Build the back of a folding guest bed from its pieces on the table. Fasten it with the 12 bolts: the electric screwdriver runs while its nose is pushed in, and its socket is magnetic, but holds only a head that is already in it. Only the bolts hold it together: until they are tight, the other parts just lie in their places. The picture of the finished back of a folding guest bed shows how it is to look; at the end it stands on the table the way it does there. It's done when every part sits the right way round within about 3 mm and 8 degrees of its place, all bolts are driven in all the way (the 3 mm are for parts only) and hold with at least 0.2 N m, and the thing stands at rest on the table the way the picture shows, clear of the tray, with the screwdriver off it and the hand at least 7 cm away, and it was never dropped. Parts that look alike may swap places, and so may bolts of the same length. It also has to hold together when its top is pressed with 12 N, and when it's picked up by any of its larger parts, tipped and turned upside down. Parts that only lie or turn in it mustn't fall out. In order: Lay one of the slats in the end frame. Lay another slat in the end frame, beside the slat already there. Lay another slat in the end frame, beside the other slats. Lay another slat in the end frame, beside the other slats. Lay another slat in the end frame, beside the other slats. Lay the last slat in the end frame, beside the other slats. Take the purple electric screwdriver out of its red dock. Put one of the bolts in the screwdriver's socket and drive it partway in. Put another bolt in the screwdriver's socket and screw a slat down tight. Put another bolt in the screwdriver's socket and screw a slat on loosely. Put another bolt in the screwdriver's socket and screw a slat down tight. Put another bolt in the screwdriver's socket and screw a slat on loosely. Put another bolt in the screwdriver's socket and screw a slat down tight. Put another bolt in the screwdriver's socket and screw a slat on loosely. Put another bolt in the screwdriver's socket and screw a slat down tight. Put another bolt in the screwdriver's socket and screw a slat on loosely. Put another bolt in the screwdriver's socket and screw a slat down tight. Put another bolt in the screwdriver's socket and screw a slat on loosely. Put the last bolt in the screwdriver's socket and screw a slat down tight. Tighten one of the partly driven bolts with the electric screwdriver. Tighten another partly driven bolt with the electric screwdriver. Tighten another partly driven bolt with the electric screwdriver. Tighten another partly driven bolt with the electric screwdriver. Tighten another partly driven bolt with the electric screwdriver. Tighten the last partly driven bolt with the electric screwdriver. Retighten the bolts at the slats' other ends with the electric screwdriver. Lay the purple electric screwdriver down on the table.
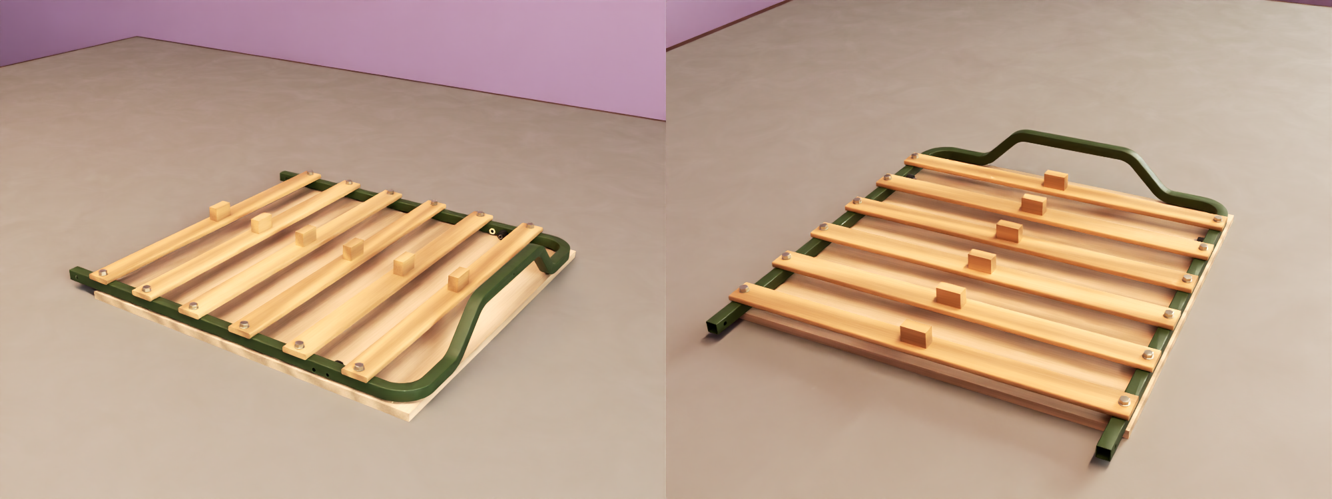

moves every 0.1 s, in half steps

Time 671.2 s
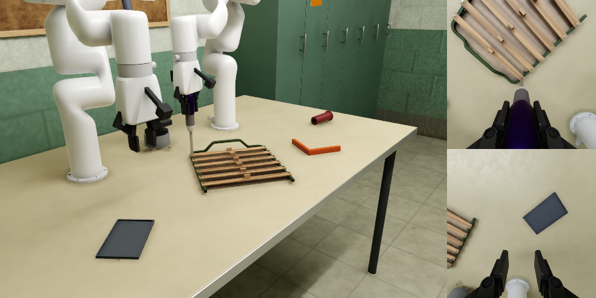C522 R450578456501600500432500426040e383489534 L469584550504600497446500416035e511489642

hold
L501510502
hold
hold
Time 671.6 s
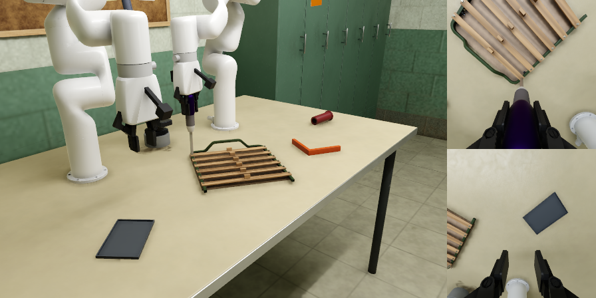C522 R450578456501600500432500426040e383489534 L469584550504600497446500416035e511489642

hold
hold
hold
hold
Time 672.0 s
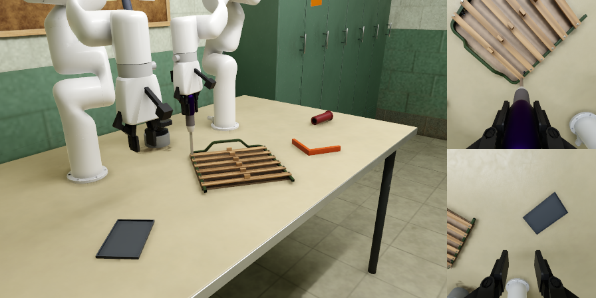C522 R450578456501600500432500426040e383489534 L469584550504600497446500416035e511489642

hold
hold
hold
hold
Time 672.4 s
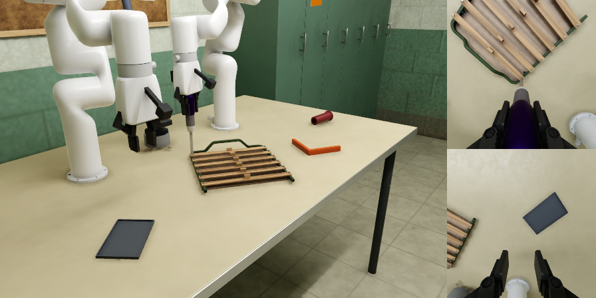C522 R450578456501600500432500426040e383489534 L469584550504600497446500416035e511489642

hold
hold
hold
hold
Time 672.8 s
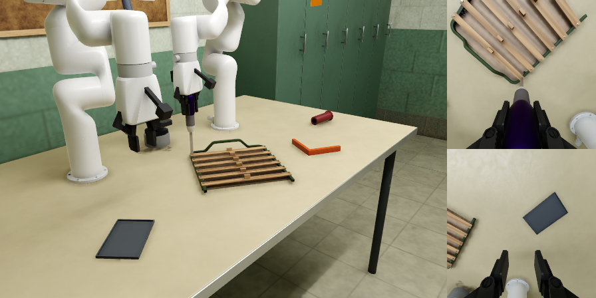C522 R450578456501600500432500426040e383489534 L469584550504600497446500416035e511489642

hold
hold
hold
hold
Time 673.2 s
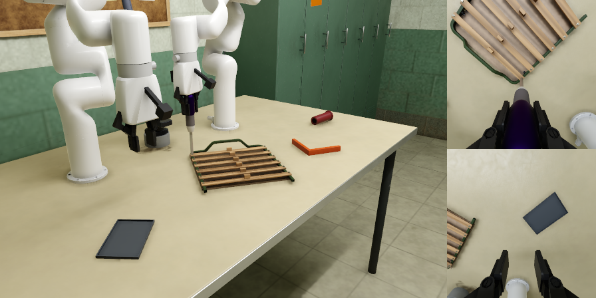C522 R450578456501600500432500426040e383489534 L469584550504600497446500416035e511489642

hold
hold
hold
L500504500
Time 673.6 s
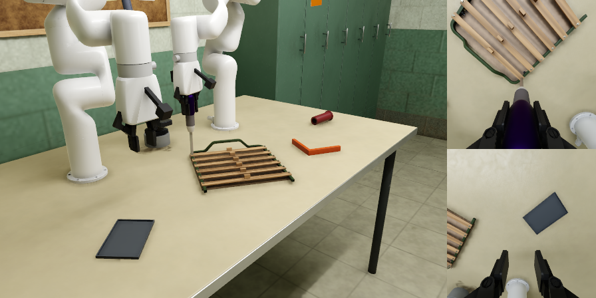C522 R450578456501600500432500426040e383489534 L469584550504600497446500416035e511489642

L502502499503500500500
L504502489507500502500
L507502479515500503500
L511504466524500504500
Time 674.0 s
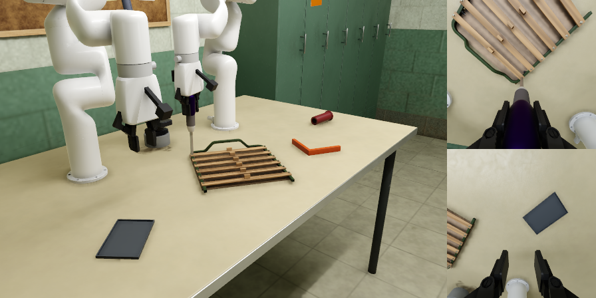C522 R450578456501600500432500426040e383489534 L470583547501600506446506416035e507489639

L513506455529500505500
L515510445535500506500
L514514443535500506500
L512516447532502505500
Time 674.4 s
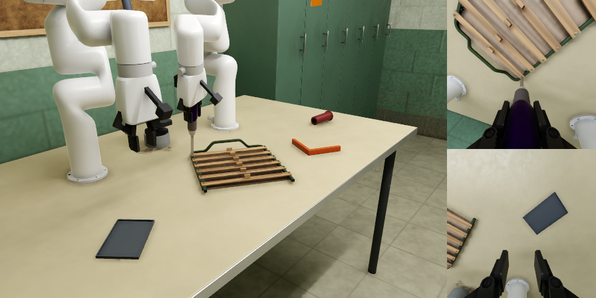C522 R450578456501600500432500426040e383489534 L472585537496596529445522419035e485493620

L511514456526500505500
L505506468517500502500e461546434
L502496480508502501500
L497486490503502500500
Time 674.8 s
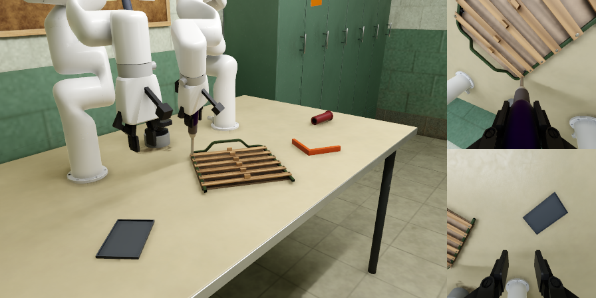C522 R450578456501600500432500426040e383489534 L473586531494590543444532424035e476502605

L496482495
L495484496
L495488496
hold
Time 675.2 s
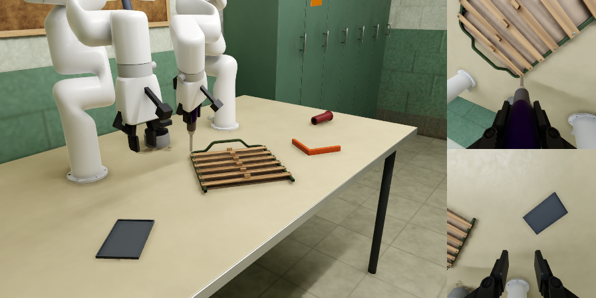C522 R450578456501600500432500426040e383489534 L472584530494590543444532424035e476502605

hold
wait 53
L501496502
L505492504
L512488509
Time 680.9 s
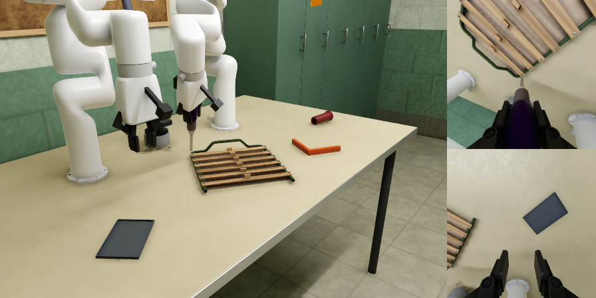C522 R450578456501600500432500426040e383489534 L473584530494590543444533424035e476502605

L529486518
L546484527
L568488538496500498500
L580490547493500498500
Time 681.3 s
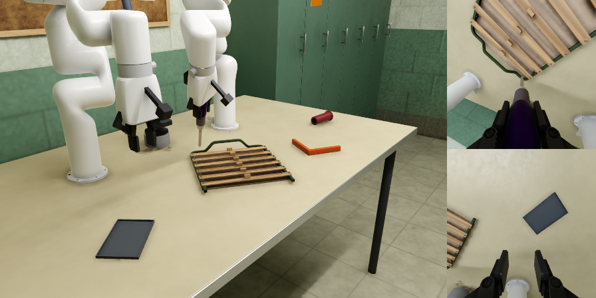C522 R450578456501600500432500426040e383489534 L482581536494591542444532424035e481498611

L586492552490498497500
L586490552489500499500
L585492551488500497500
L586494552484500495500
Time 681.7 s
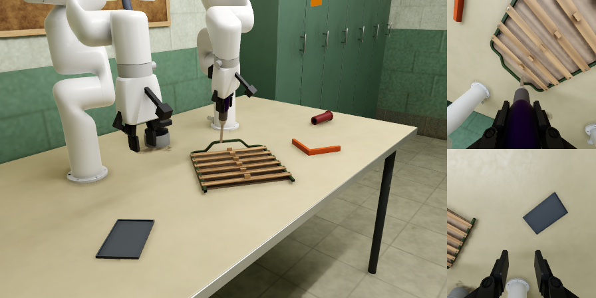C522 R450578456501600500432500426040e383489534 L501580546495594534445526421035e496490626

L583496552481500495500
L582496550478500494500e606506610
L580494547475500494500
L580494544472500494500
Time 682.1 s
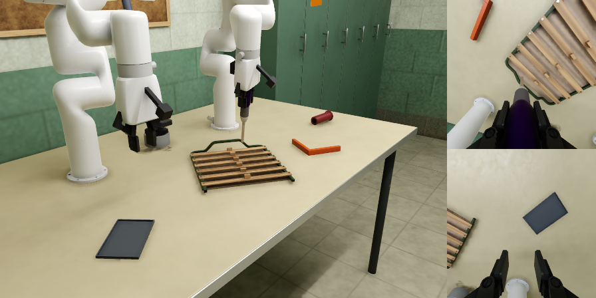C522 R450578456501600500432500426040e383489534 L519579557499598518446515417035e517491648

L575492541472502494500
L565492538475500494500
L545494526484500495500e518530569
L531494514489500496500
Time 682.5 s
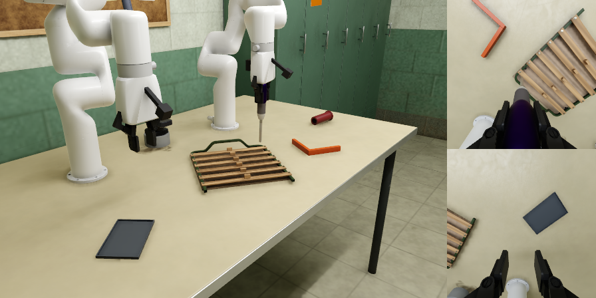C522 R450578456501600500432500426040e383489534 L532578564502600501446502416035e525499668

L515496506
hold
hold
hold
L499496498
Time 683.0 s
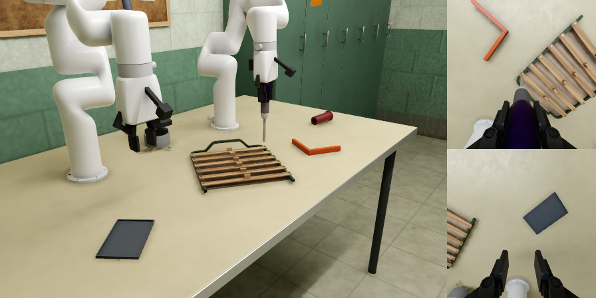C522 R450578456501600500432500426040e383489534 L534578565503600499446501416035e526500671

hold
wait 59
L500500500
L503504500
L504510499
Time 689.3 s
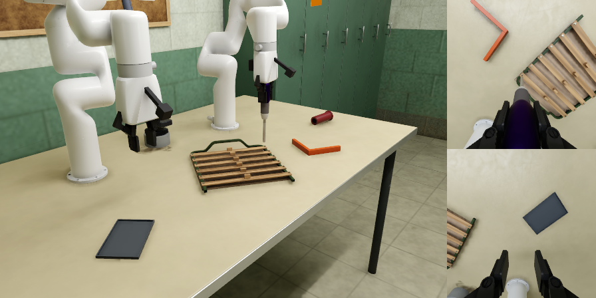C522 R450578456501600500432500426040e383489534 L535579565503600499446501416035e526499670

L506514498
L506514498
L504512499
L502508499
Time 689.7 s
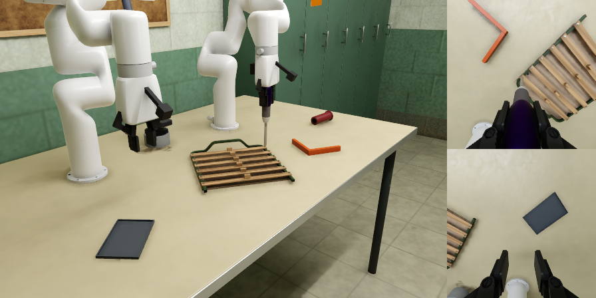C522 R450578456501600500432500426040e383489534 L536582565503600499446501416035e525499669

L498506501
hold
hold
hold
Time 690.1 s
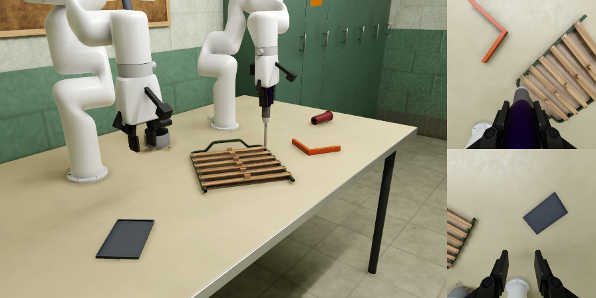C522 R450578456501600500432500426040e383489534 L535582565504600499446501416035e525499669

hold
hold
hold
hold
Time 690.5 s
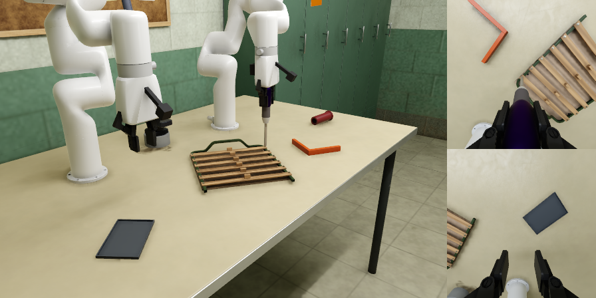C522 R450578456501600500432500426040e383489534 L535582565504600498446501416035e525499669

hold
hold
L498502501
L496502501
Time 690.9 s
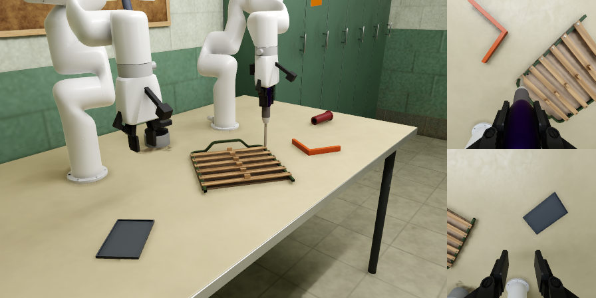C522 R450578456501600500432500426040e383489534 L535582565504600498446501416035e525499669

hold
hold
hold
L501500502
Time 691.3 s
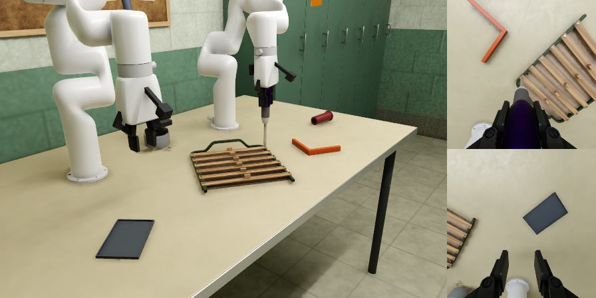C522 R450578456501600500432500426040e383489534 L535582565504600498446501416035e525499669

L501504502
L501512502
L500514500
hold
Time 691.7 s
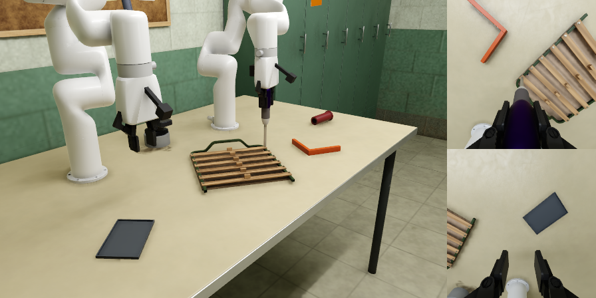C522 R450578456501600500432500426040e383489534 L535583565503600499446501416035e525499669

L500510503
L500510503
L500510503
hold
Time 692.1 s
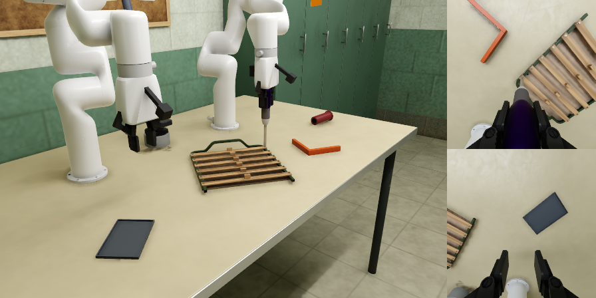C522 R450578456501600500432500426040e383489534 L535583565503600498446501416035e525498669

hold
hold
L500510503
hold
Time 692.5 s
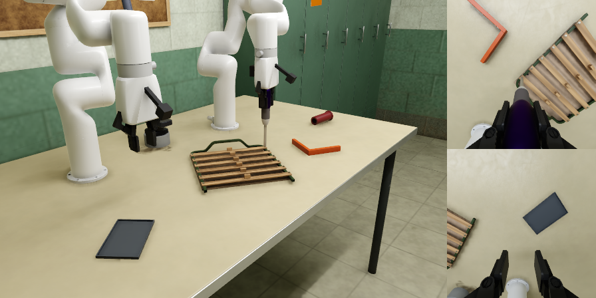C522 R450578456501600500432500426040e383489534 L535584565503600498446500416035e525498669

hold
hold
hold
hold
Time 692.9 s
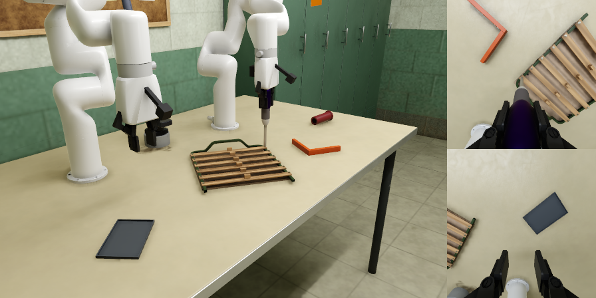C522 R450578456501600500432500426040e383489534 L535584565503600498446500416035e525498669

hold
hold
hold
hold
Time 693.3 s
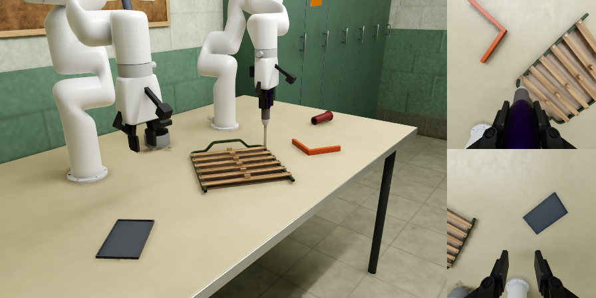C522 R450578456501600500432500426040e383489534 L535584565503600498446500416035e525498669

L500508503
hold
L498508501
hold
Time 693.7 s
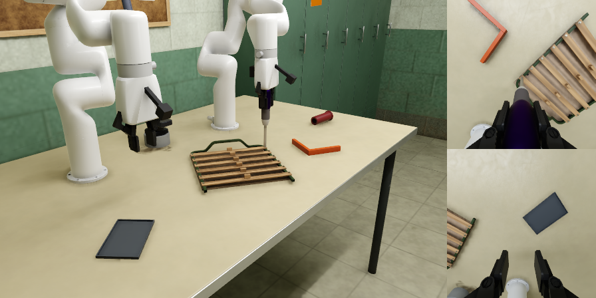C522 R450578456501600500432500426040e383489534 L535584565503600498446500416035e525498669

L498504501
L500496503
L500500503e507504502
L501512502
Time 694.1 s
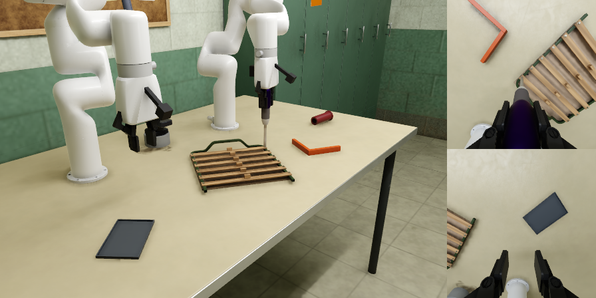C522 R450578456501600500432500426040e383489534 L535584565503600498446500416035e525499669

L500514500
hold
hold
hold
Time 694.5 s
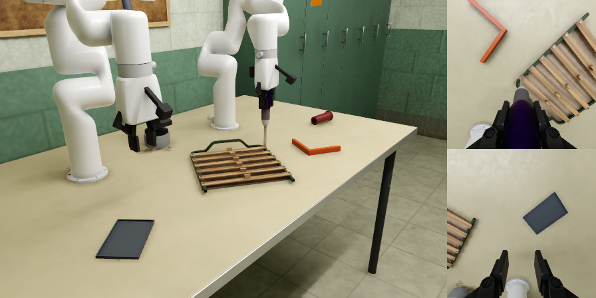C522 R450578456501600500432500426040e383489534 L535584565503600499446501416035e525499669

hold
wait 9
L500506503
L501502502
L510500500502500506500
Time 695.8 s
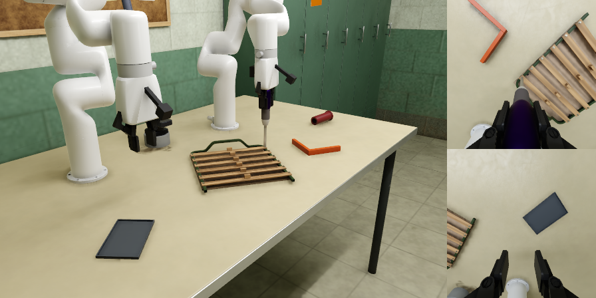C522 R450578456501600500432500426040e383489534 L535584565503600498446500416035e525499669

L519498495504500512500
L532504493507500522500
L543508490509500528500e517488447
L553512487511500534500
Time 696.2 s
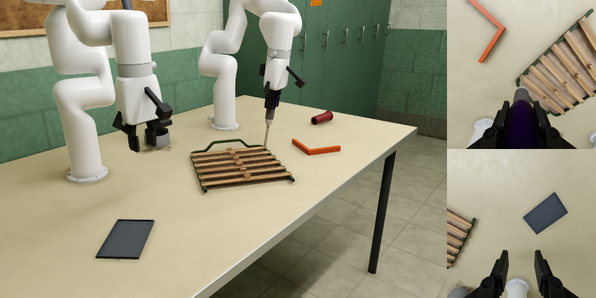C522 R450578456501600500432500426040e383489534 L541584563487599503446496416035e528497661

L556516484511500534500e525494418
L553516484509500531500
L547516489507500525500
L534510491505498516500
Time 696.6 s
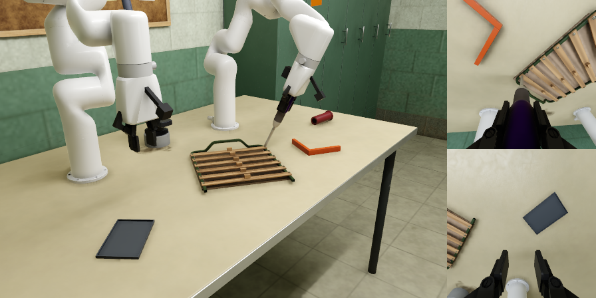C522 R450578456501600499432500426040e383489534 L552587560461592511448488416035e537499646

L522500496503498508500
L510488497
L502480499500502500500
L501480502
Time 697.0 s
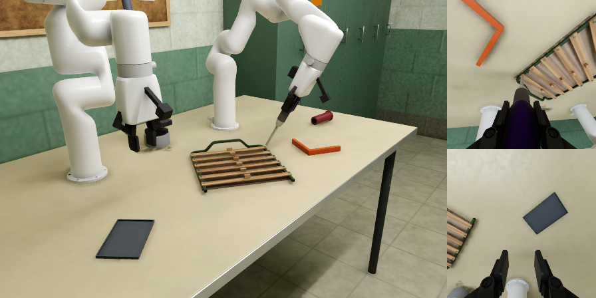C522 R450578456501600500432500426040e383489534 L554586559458590513448488415035e539501645

L501484502
hold
hold
hold
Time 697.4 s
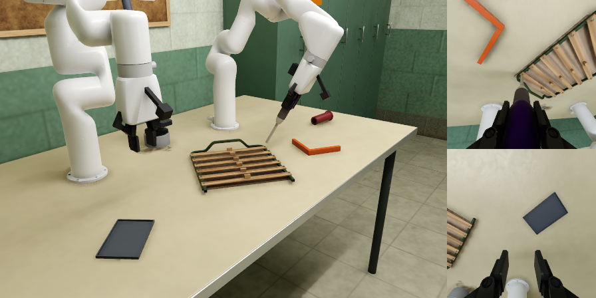C522 R450578456501600500432500426040e383489534 L554584560458590513448488415035e539500645

L500498500
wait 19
L497494500
L493490498499500496500
L481482492495500484500
L463478485492500471500
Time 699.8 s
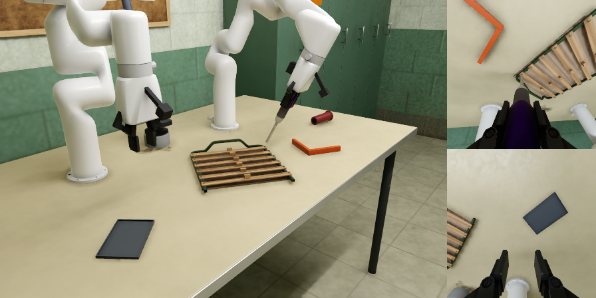C522 R450578456501600500432500426040e383489534 L553582559463592511448489415035e534498646

L447482480489500460500
L438488479489500453500
L444488480487500457500
L455486482490502467500
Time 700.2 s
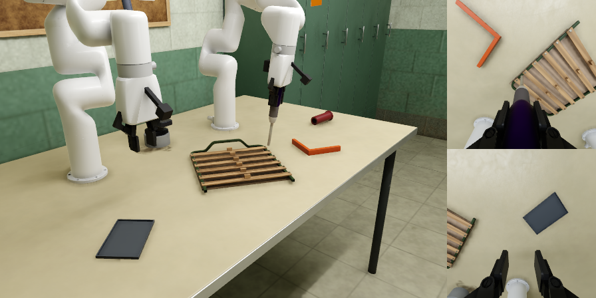C522 R450578456501600500432501426040e383489534 L542579556490599504446498416035e521493654

L478490492495500484500
hold
L497496500
hold
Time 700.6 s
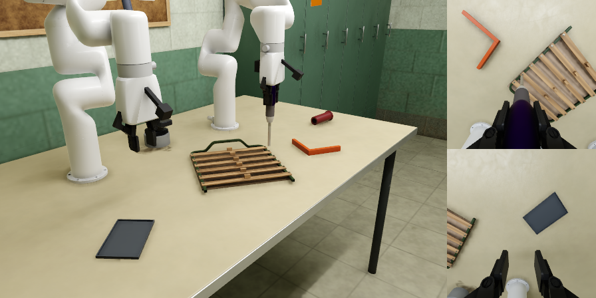C522 R450578456501600500432500426040e383489534 L538578554501600500446501416035e521493656

hold
hold
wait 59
L499500498
L500504497
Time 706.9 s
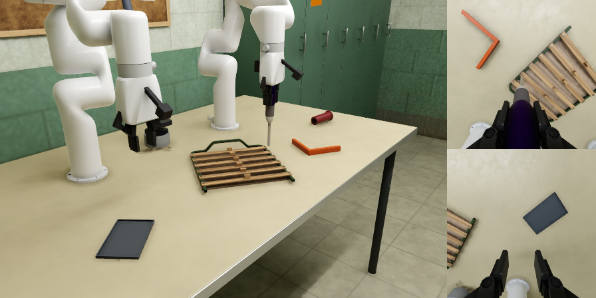C522 R450578456501600500432500426040e383489534 L538578554501600500446500416035e521493656

L502510499
L503514498
L502516496
L500512497e504500495
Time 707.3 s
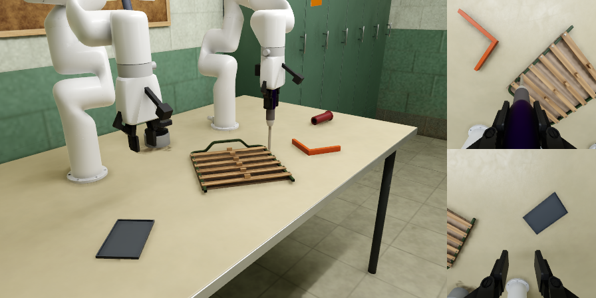C522 R450578456501600500432500426040e383489534 L538582553501600500446501416035e520492654

L500508500
L501504502
L498502501
hold
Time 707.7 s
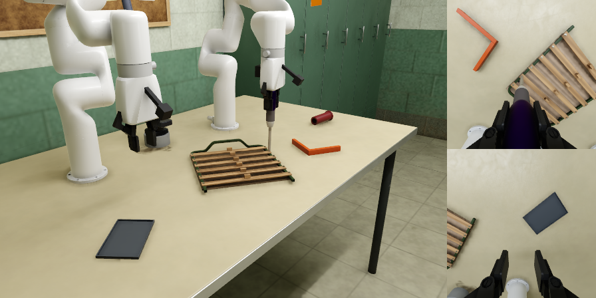C522 R450578456501600500432500426040e383489534 L538582553501600500446500416035e521493654

hold
hold
L501502502500500500500
hold
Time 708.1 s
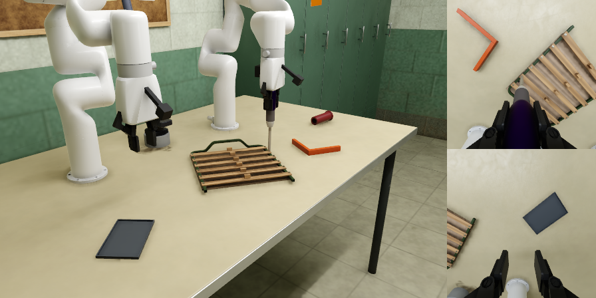C522 R450578456501600500432500426040e383489534 L538582553501600500446500416035e521493654

hold
hold
hold
L498502501
